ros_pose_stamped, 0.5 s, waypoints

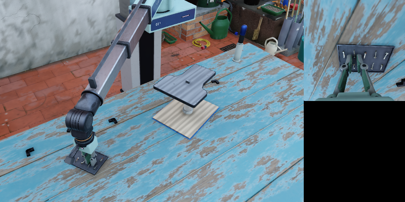R 672 -751 18, -2 3 -100, -83 -56 0, 13. Base. Camera 1346 -913 878, -63 43 -65, 56 83 0
pose: {position: {x: 0.6725, y: -0.7510, z: 0.0184}, orientation: {x: -0.884, y: 0.466, z: 0.013, w: 0.008}}
gripper: {position: 0.0130}
base: {forward: 0.0000, left: 0.0000, turn_left: 0.000}

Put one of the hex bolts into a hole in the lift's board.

pose: {position: {x: 0.6719, y: -0.7517, z: 0.0174}, orientation: {x: -0.885, y: 0.466, z: 0.013, w: 0.006}}
gripper: {position: 0.0000}
